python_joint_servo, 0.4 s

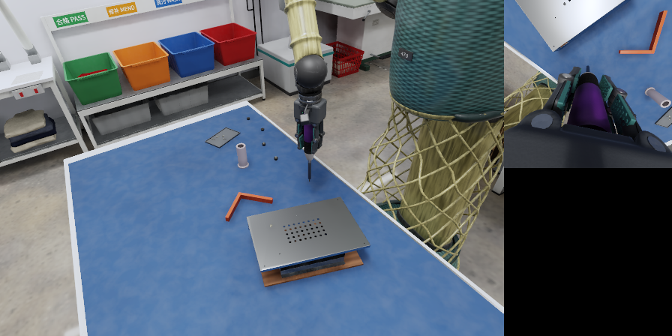R joints 130 2 39 117 -58 -36 -135, 569 69 256, -1 0 -100, 56 -83 -1, 34. Torso joints 765. Base. Camera 971 819 831, -21 -76 -61, -94 33 -9
arm.servo_j([2.270, 0.033, 0.684, 2.047, -1.004, -0.630, -2.363])
arm.gripper.move(0.034)
torso.move(0.765)
base.move(0.000, 0.000, 0.000)

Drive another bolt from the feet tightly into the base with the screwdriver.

arm.servo_j([2.194, -0.036, 0.829, 1.910, -0.994, -0.752, -2.595])
arm.gripper.move(0.025)
